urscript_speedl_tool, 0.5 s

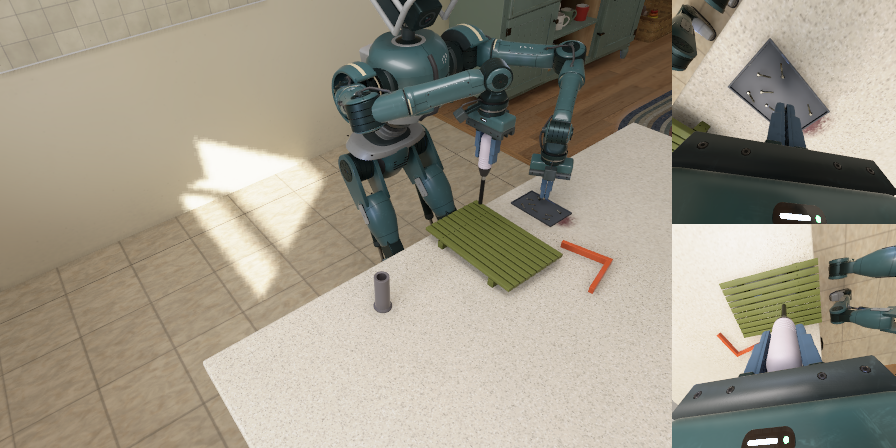R 312 708 1081, 0 100 0, -56 0 83, 33. L 542 954 1226, 0 100 0, 93 0 -37, 2. Base. Camera 1010, -5 64 77, 100 9 0

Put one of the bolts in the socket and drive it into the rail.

speedl(in_tool([-0.036, 0.003, 0.009, 0.00, 0.00, 0.00]), a=5) # right
rq_move(255) # right
speedl(in_tool([-0.014, -0.012, -0.003, 0.10, -0.17, 0.09]), a=5) # left
rq_move(254) # left
set_base([0.000, 0.000, 0.000])
